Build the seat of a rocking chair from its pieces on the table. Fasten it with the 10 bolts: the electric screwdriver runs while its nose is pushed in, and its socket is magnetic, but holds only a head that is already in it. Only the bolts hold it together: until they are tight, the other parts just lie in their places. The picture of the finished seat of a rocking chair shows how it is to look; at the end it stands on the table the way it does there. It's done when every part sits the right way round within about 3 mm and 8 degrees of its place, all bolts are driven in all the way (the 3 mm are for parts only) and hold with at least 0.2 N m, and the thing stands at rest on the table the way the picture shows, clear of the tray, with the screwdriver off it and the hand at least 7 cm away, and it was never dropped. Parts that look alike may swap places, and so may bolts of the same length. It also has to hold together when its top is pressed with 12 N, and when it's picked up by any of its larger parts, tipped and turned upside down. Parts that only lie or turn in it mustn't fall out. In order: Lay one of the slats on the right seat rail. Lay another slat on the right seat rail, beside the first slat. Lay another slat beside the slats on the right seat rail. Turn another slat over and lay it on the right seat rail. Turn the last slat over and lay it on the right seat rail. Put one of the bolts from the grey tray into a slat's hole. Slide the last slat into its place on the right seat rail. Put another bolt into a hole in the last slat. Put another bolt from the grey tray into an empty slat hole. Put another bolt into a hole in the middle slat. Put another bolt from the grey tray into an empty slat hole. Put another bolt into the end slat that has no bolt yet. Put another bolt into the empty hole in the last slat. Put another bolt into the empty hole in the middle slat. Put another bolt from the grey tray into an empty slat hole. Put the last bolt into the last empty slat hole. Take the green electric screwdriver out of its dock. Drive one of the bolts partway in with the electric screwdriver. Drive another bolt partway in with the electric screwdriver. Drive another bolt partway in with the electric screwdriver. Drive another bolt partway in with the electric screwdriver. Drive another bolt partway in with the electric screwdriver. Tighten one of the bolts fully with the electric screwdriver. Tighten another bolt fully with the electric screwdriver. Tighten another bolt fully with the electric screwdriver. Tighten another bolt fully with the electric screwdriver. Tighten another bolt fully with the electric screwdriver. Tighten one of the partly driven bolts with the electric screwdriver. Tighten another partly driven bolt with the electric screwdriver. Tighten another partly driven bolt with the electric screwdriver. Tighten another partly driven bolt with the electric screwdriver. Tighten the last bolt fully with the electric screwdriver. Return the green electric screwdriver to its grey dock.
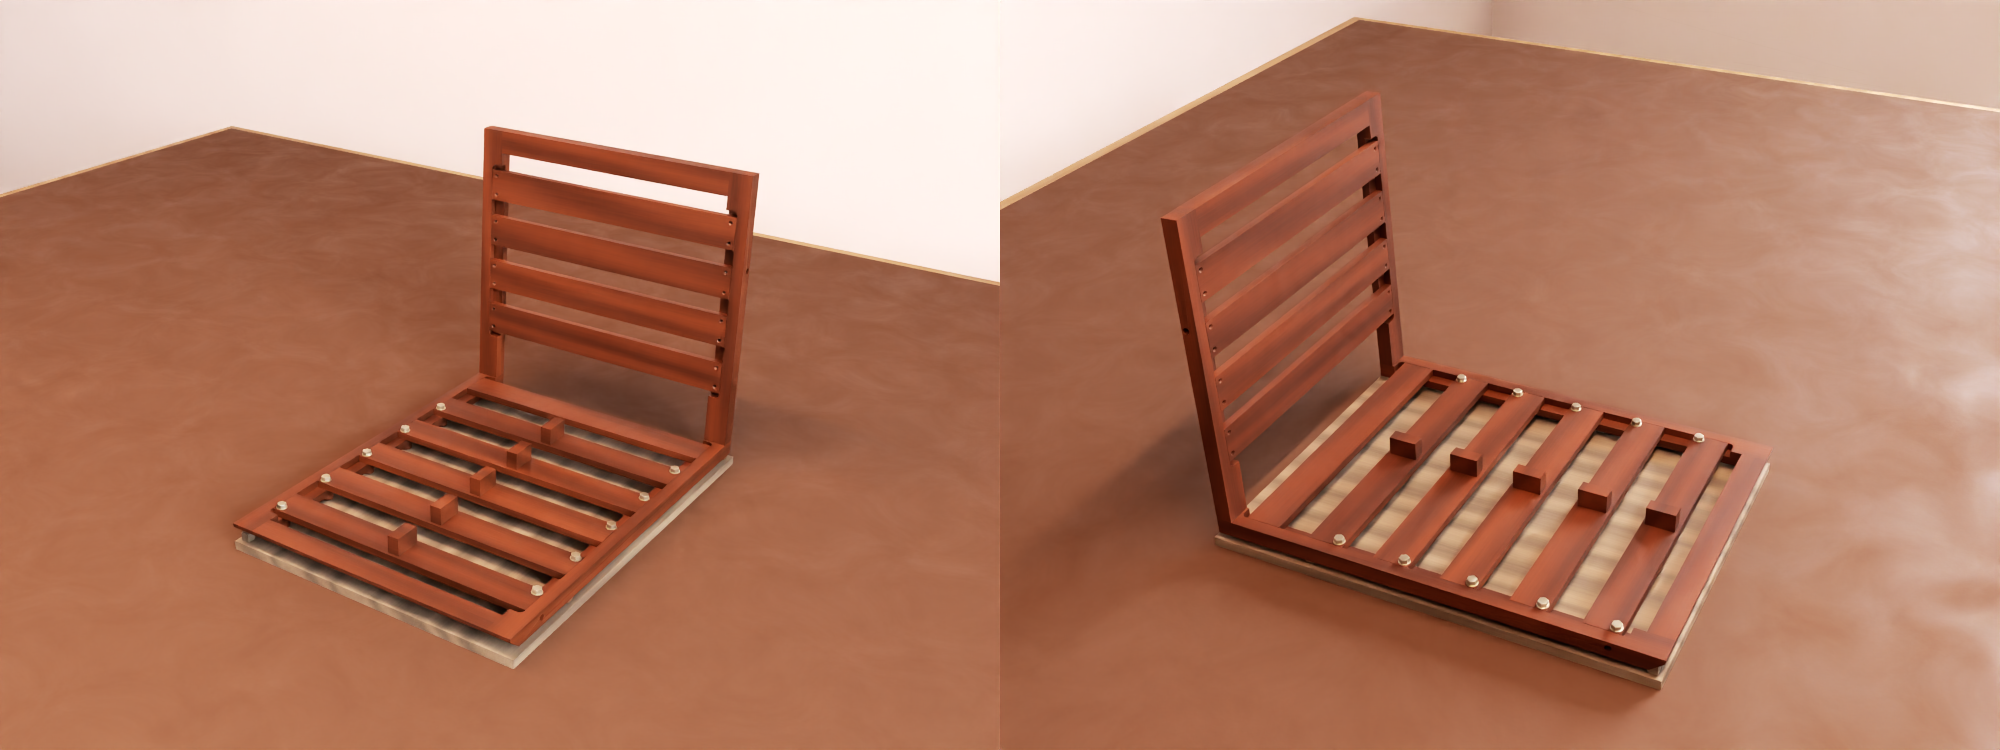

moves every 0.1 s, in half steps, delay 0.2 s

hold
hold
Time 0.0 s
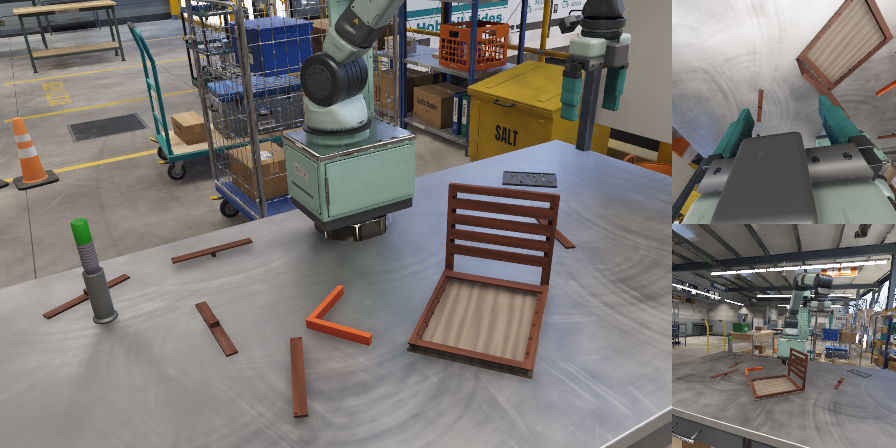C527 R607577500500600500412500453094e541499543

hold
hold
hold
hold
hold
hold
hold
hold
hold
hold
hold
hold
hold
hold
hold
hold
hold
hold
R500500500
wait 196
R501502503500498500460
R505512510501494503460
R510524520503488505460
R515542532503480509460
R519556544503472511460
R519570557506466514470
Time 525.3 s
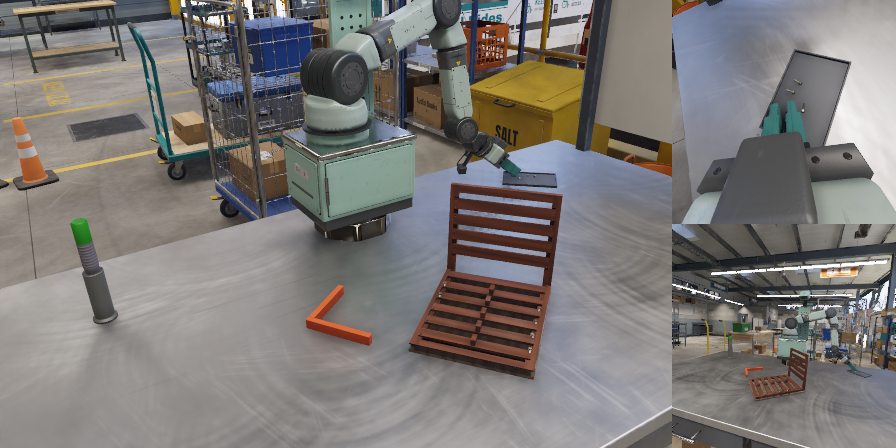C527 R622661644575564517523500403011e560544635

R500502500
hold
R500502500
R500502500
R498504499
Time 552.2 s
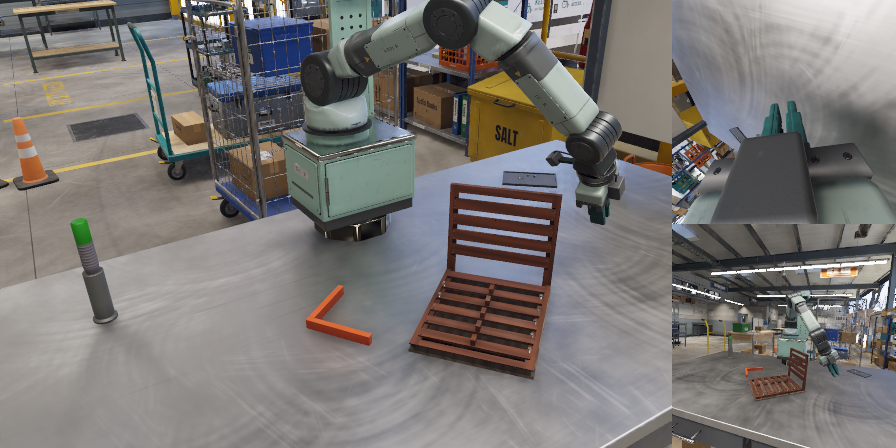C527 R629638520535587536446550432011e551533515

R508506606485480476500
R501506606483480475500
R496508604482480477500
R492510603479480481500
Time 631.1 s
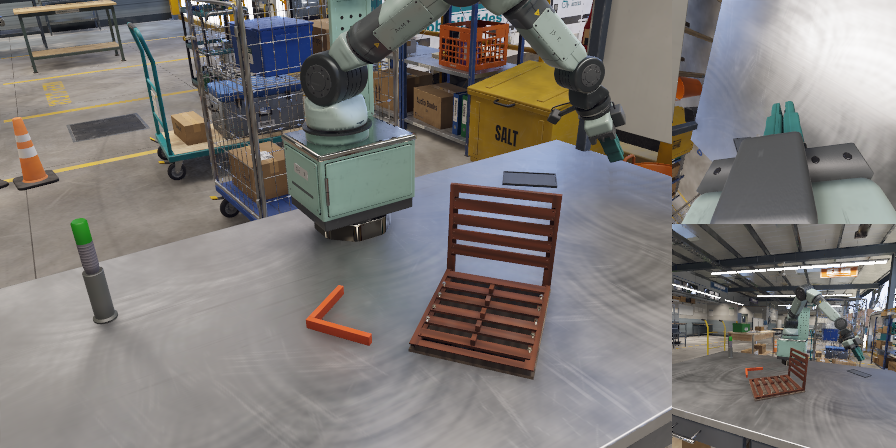C527 R648618549551586511462533414006e555516535

R466486398510548509500
R459488400510548508500
R453492405511550506500
R447496405511552506500
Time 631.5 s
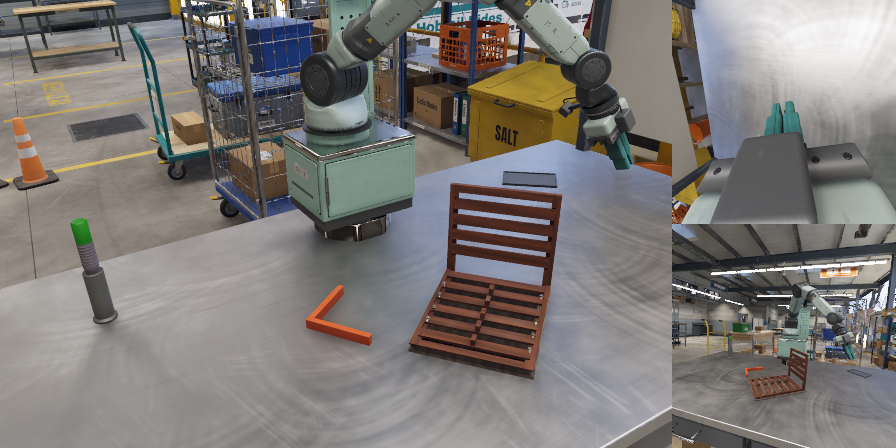C527 R641614526546589499431535437006e550512532

R443500410511550504500
R439504411514550502500
R434508413514550502500
R427510420514550502500
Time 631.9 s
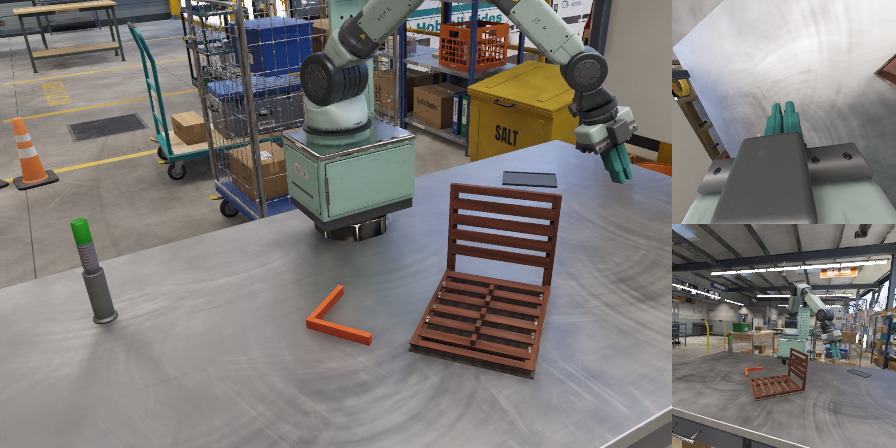C527 R630613505540591490411536471006e544509530

R421514426514550502500
R418516429515550501500
R417520433515552501500e466500474
R415524439515552499500
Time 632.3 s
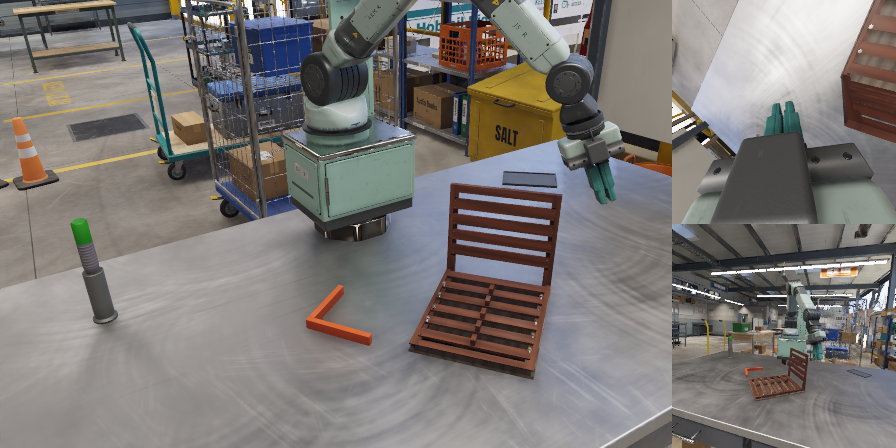C527 R614615488534593486407536511006e539508525

R415528445513550498500
R408532445515552499500
R407532451516552497500
R407532457514550496500
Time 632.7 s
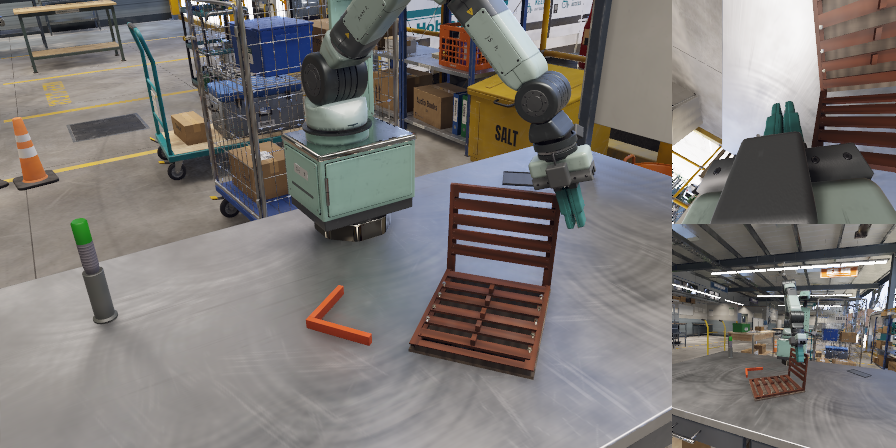C527 R596620474529594484419533549006e532509520

R408534466514550496500
R407536470516550495500
R404538473516552495500
R404542477514550494500
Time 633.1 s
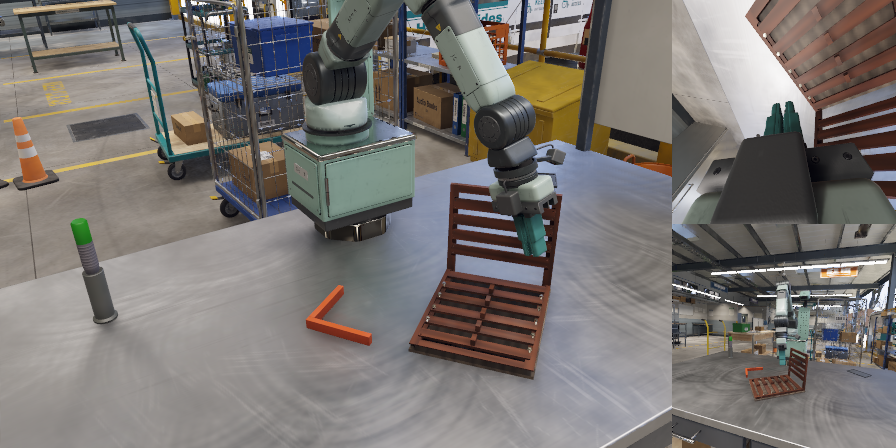C527 R575628464525595484446528579006e524510514

R403544481514552494500
R404542486516552495500
R408544491514550494500
R409548496515550492500
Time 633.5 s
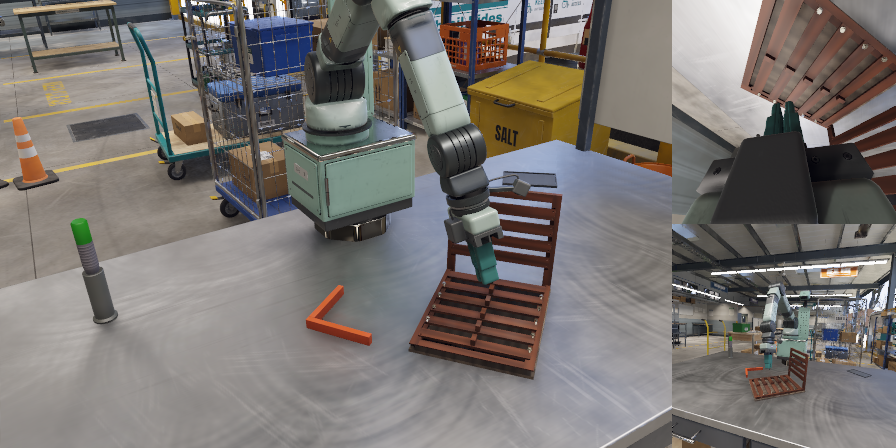C527 R554637459524596486483518597006e514514507

R416550500515546492500
R426546501513542494500
R442542504510534495500
R454538504508526496500
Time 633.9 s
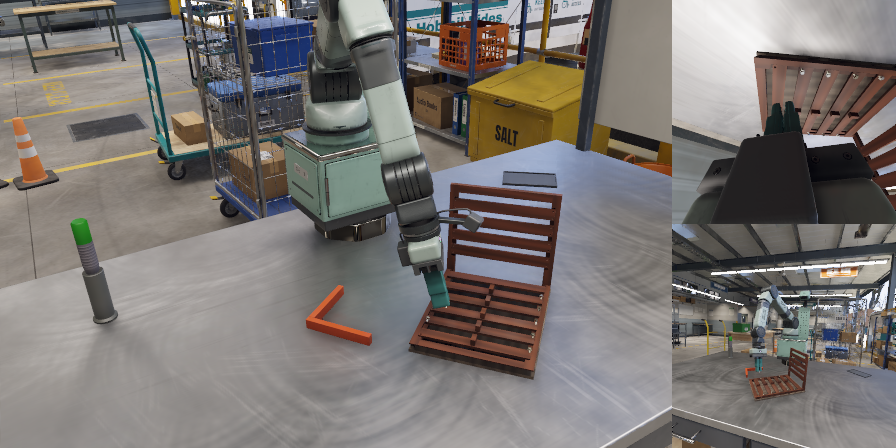C527 R535647458524596488520507598006e502519501

R470532503504516499500
R483524501503508499500
R494512500
R498504499500502500500
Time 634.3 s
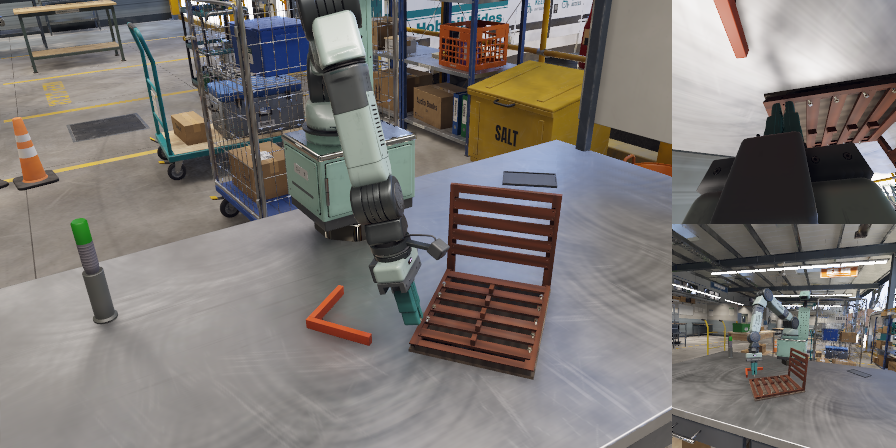C527 R524655459525596489539500592006e494525497

hold
hold
hold
hold
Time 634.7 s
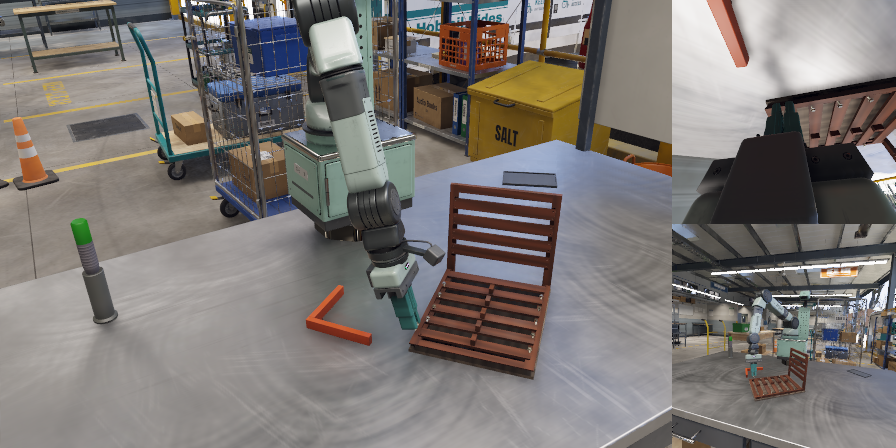C527 R523657459525596489541500591006e493527496

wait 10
R502500501
R504502499
R508502496
R508502496
R508504496
hold
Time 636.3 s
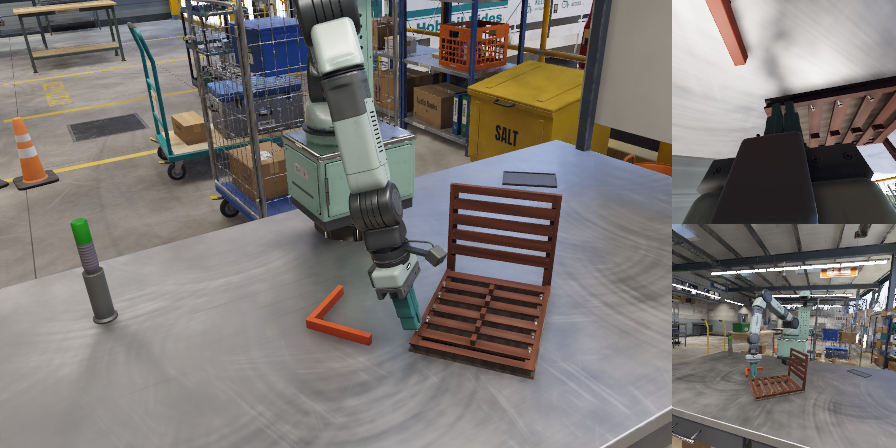C527 R524657458525596489541500591006e494527496

R503502499
R502502501
R500504500
R500504500
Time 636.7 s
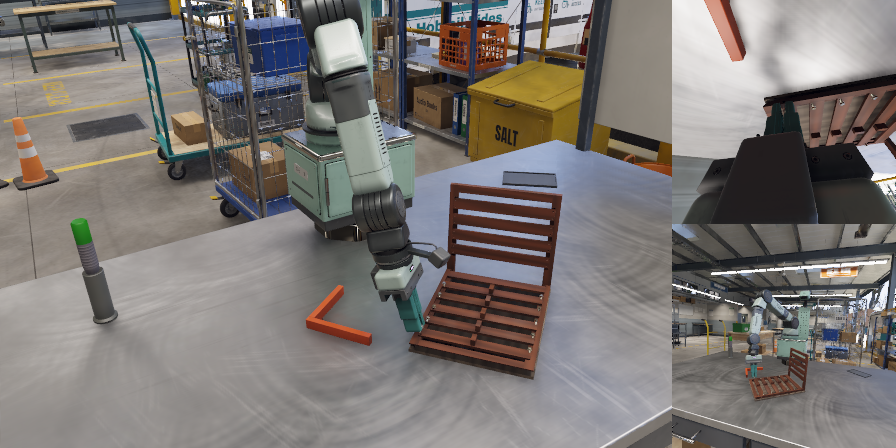C527 R525658458525596489541500591006e495527495

R501502498
R503502499
R500502500
hold
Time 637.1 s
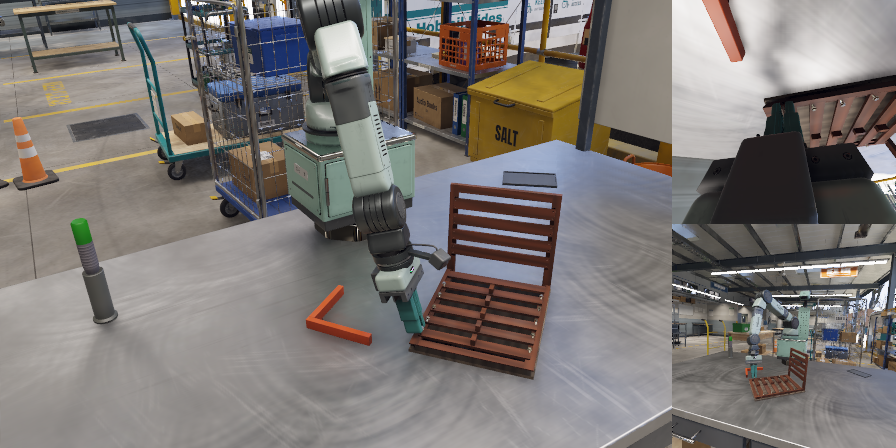C527 R526658458525596489541500591006e495528495

R498500499
hold
hold
R503500499
R504500501
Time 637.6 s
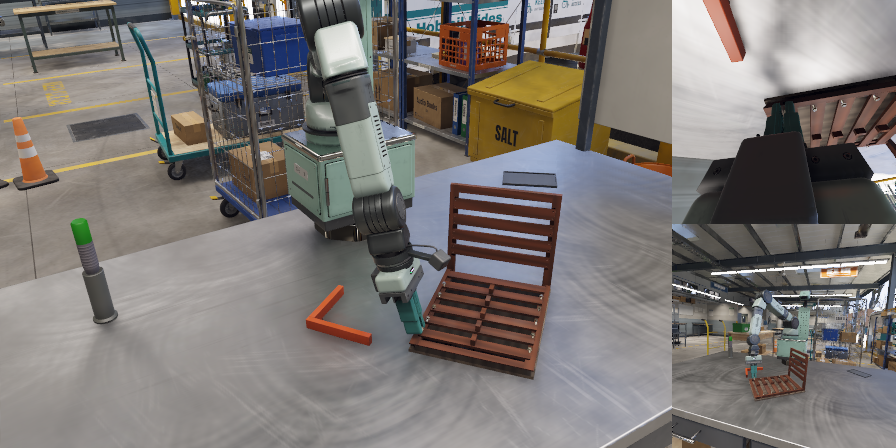C527 R525659458525596489541500591006e494528495

hold
R501500503
R499500502
hold
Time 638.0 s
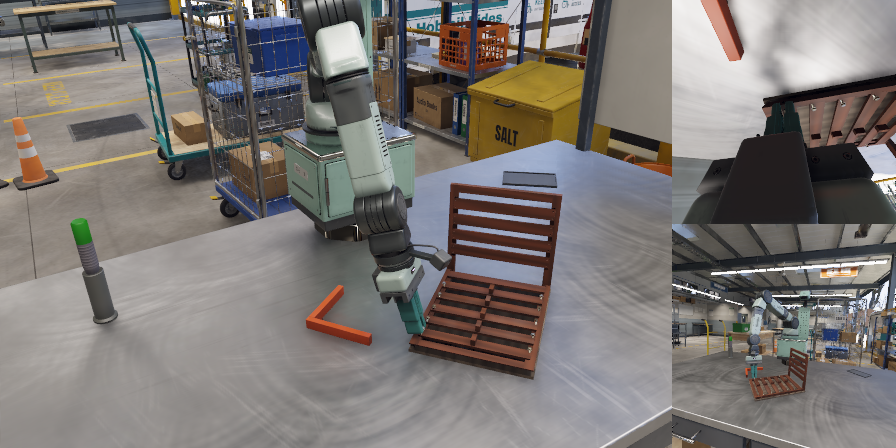C527 R526659458525596489541500591006e495528495

R498500499
R498502499499500497500
R499502497497500495500
R500502500496500492500
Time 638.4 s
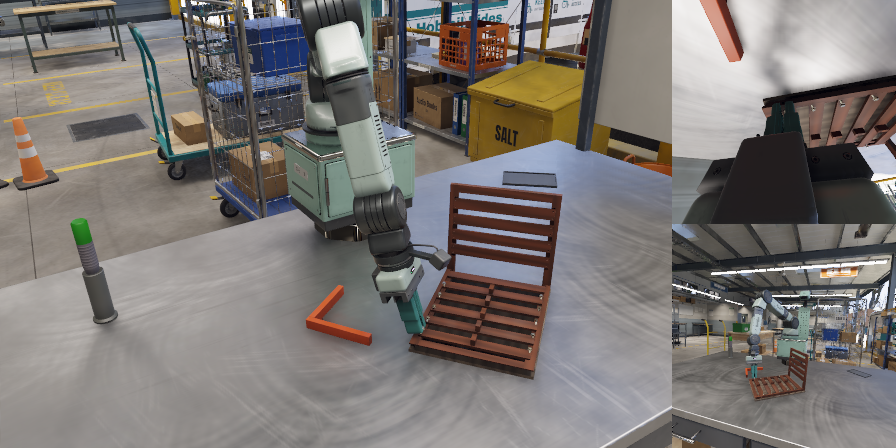C527 R526659458525596489541500591006e495528495

R500502500496500492500
R498502499496500492500
R500500500498500493500
R500500500499500496500
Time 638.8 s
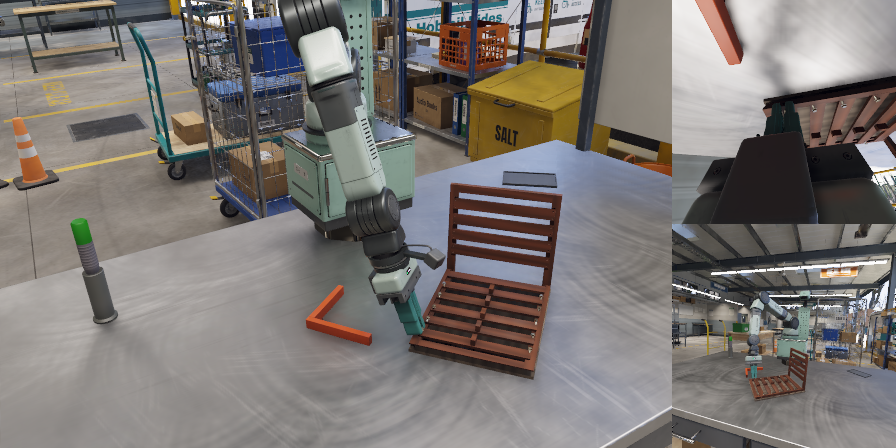C527 R526659458530594486541500591006e488530494

R500502500
hold
R500502500
R500504500
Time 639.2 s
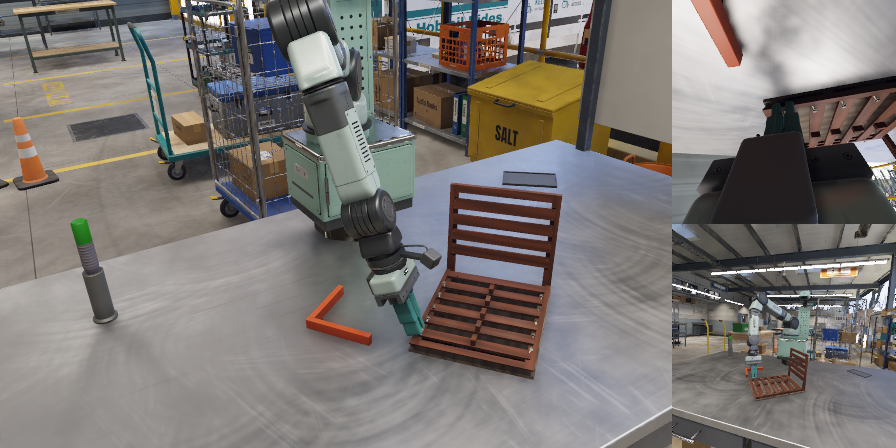C527 R526659458532594486541499591006e484531494

hold
R500502500
R500502500
hold
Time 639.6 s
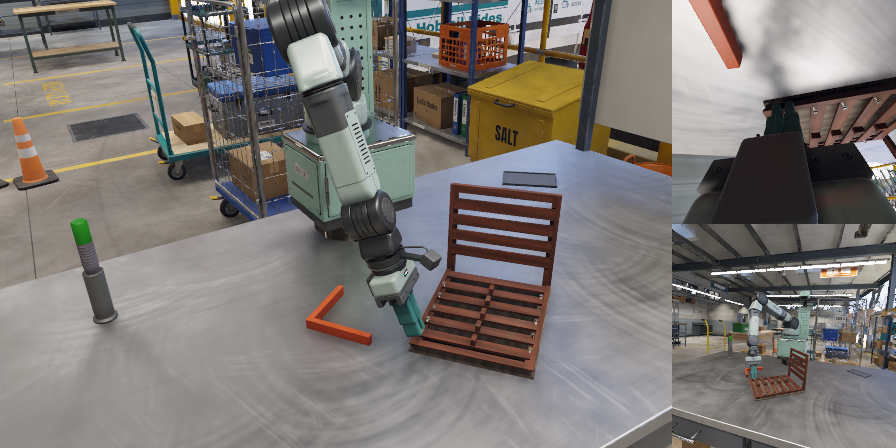C527 R525660458532594486541500591006e483532494

hold
hold
hold
hold
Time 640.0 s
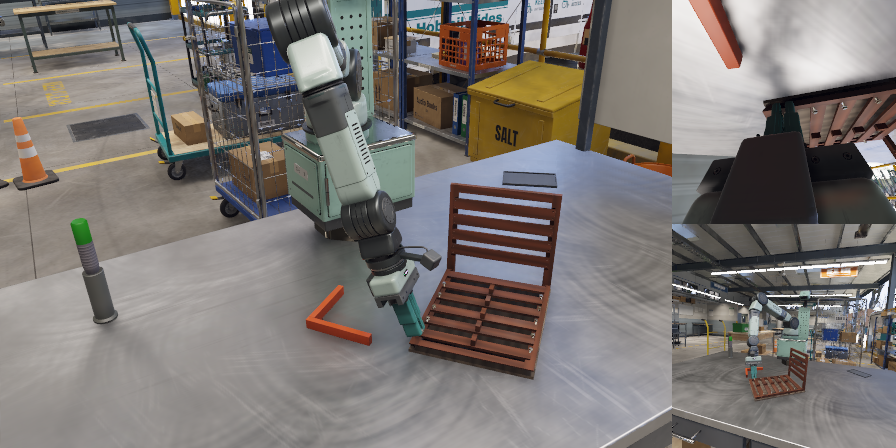C527 R525660458532594486541500591006e483532494

hold
hold
hold
hold
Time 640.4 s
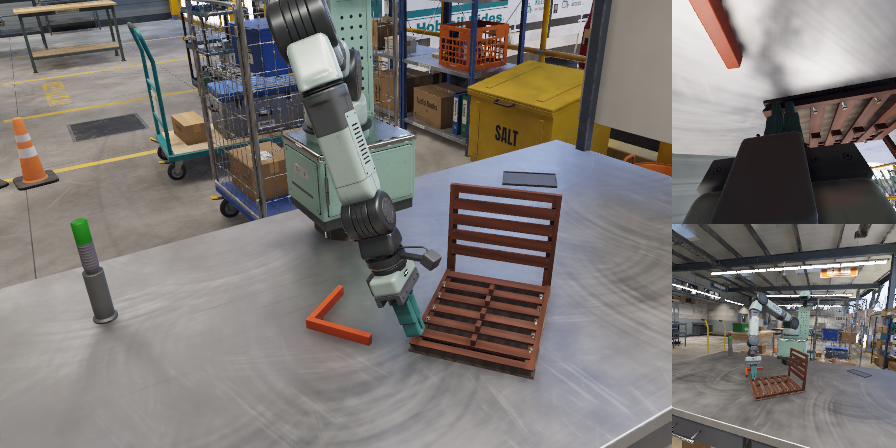C527 R525660458532594486541500591006e483532494

hold
hold
hold
hold
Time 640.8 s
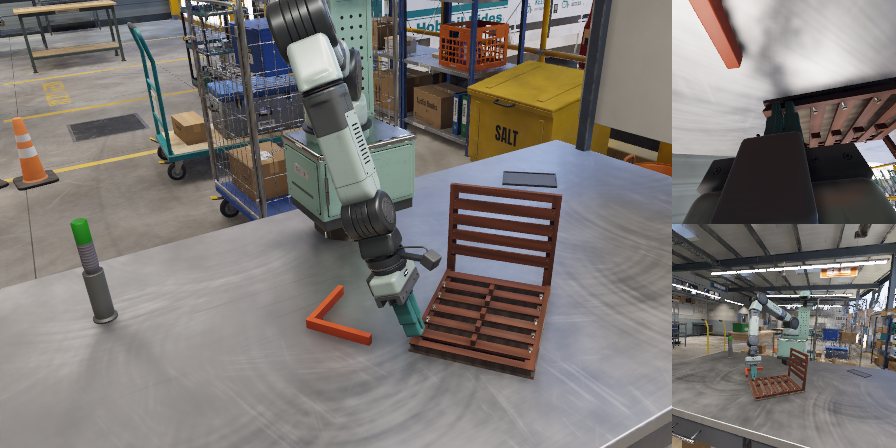C527 R525660458532594486541500591006e483532494

hold
hold
hold
hold
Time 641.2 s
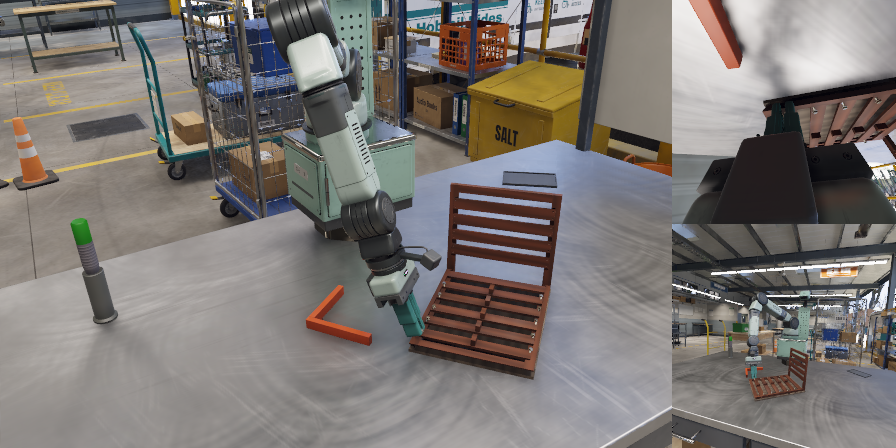C527 R525660458532594486541500591006e483532494

hold
hold
hold
hold
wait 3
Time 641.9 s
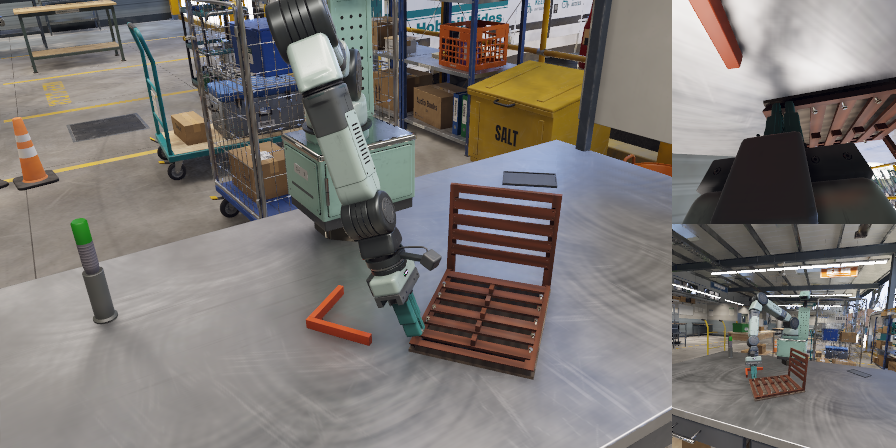C527 R525660458532594486541500591006e483532494

hold
hold
hold
hold
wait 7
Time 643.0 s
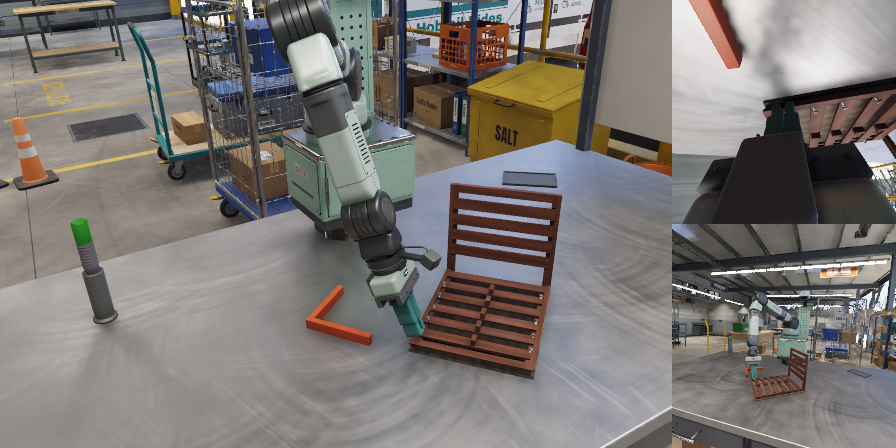C527 R525660458532594486541500591006e483532494

hold
hold
hold
hold
hold
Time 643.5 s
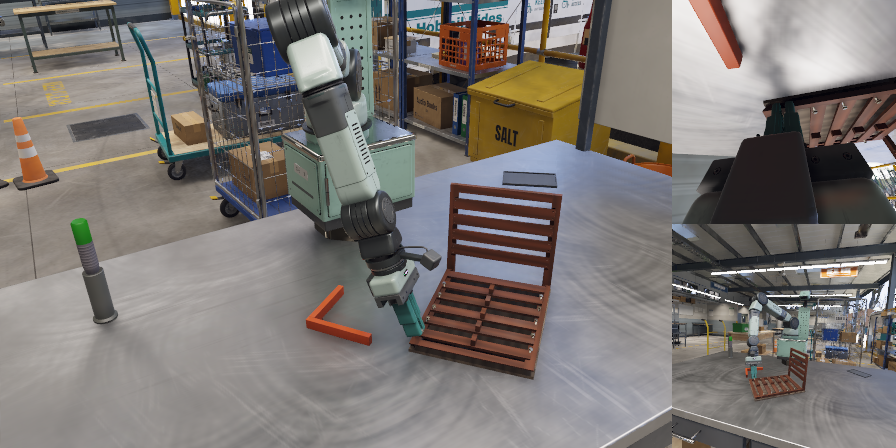C527 R525660458532594486541500591006e483532494

hold
hold
hold
hold
hold
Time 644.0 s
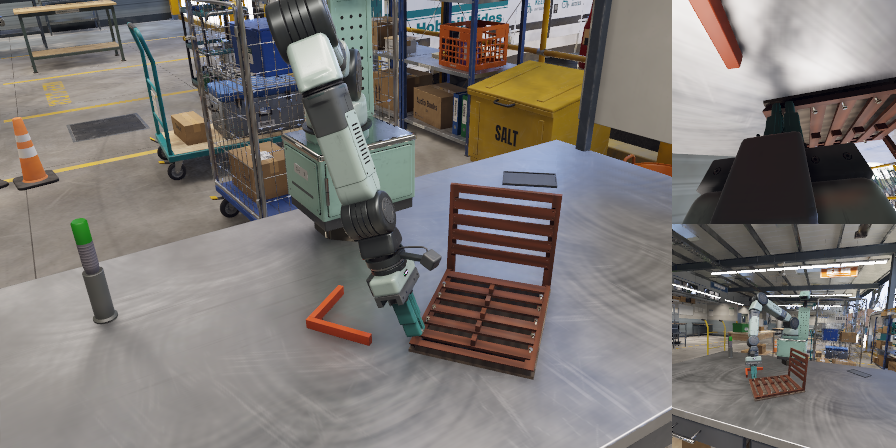C527 R525660458532594486541500591006e483532494

hold
hold
hold
R500502500500500500505
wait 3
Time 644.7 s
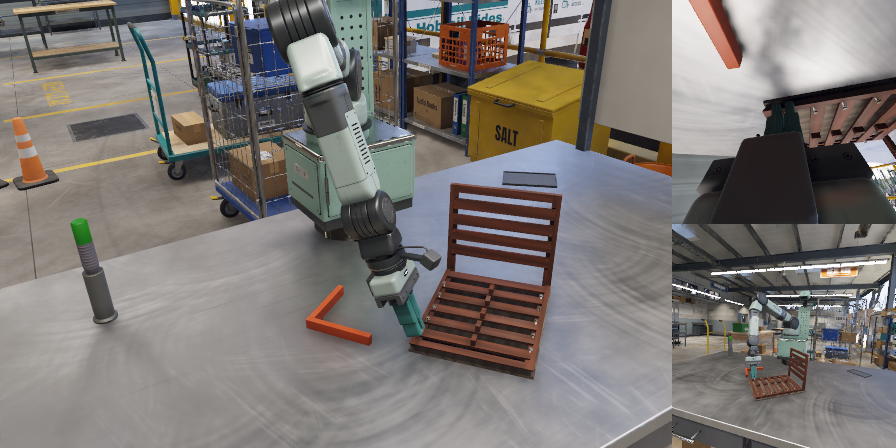C527 R526660458533593486541499591009e483532494

hold
R500496500
R500484500
R489468501499498502500
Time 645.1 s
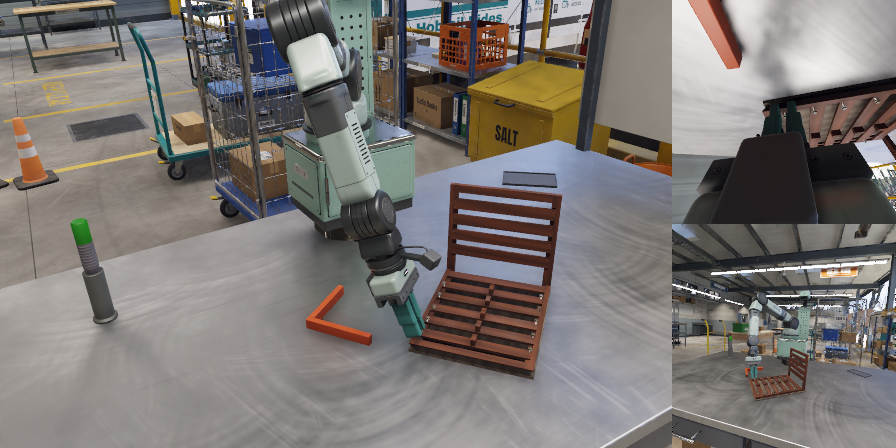C527 R525660458532593486541500591011e483532494

R470454501501496504500
R446452504503492505500
R424452509504490508500e471454532
R413456514503488509500
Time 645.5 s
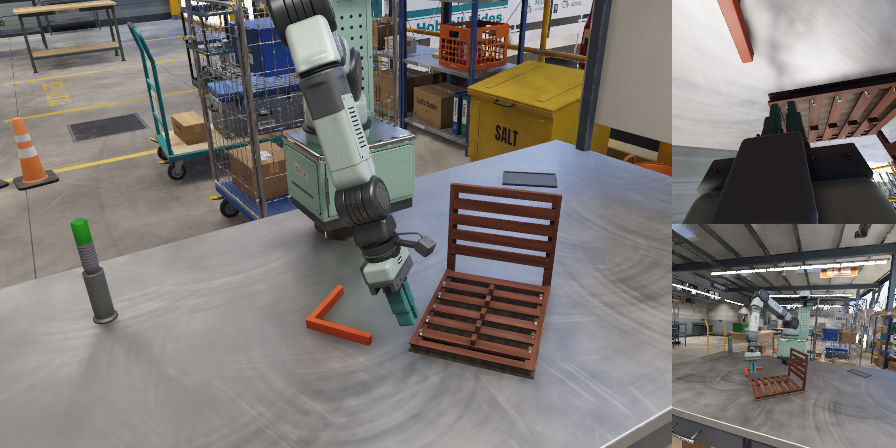C527 R521652458531594487539500592011e483526497

R408458518505486510540
R406458524506486508540
R407458527506486508540
R407460529506486506538
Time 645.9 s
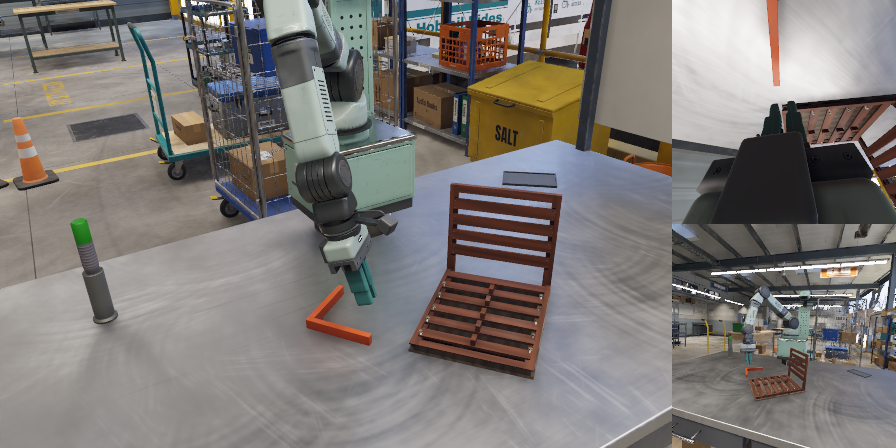C527 R502643461526596492530500595017e477516504

R410460532507484504500
R413462535505484504500
R410462536505484504500
R412464537506484502500e457482541
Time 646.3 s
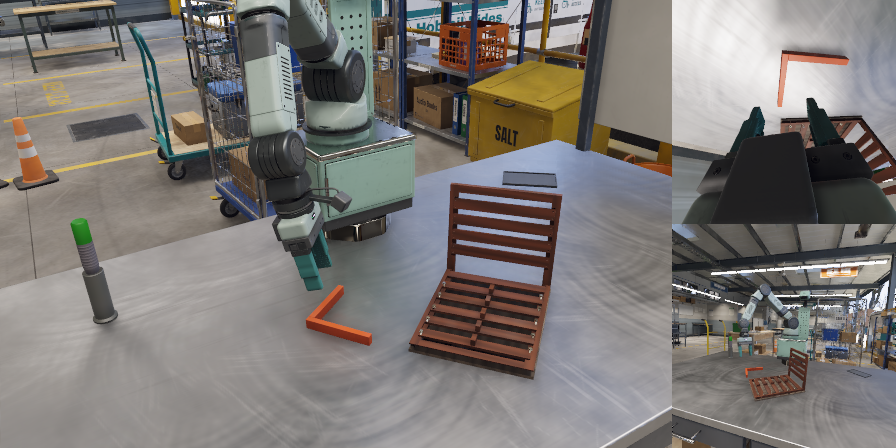C527 R482633468522597499519497598062e469509513

R412466539506484500500
R411464541504484499500
R415464542503484499500
R413464541501484498500
